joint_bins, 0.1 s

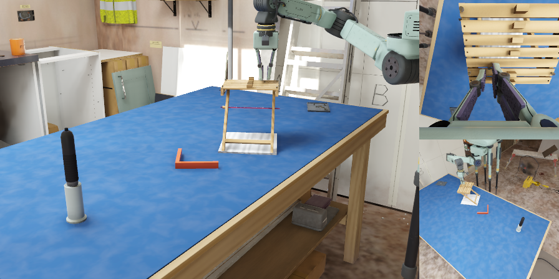R joints 38 106 -72 105 -70 103 -46, 658 136 232, 1 -1 -100, 89 46 0, 12. Torso joints 619. Base. Camera -122 1554 529, 56 -77 -32, -81 -58 -1

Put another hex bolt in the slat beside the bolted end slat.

128 127 127 129 127 127 128 26 128 128 128 128
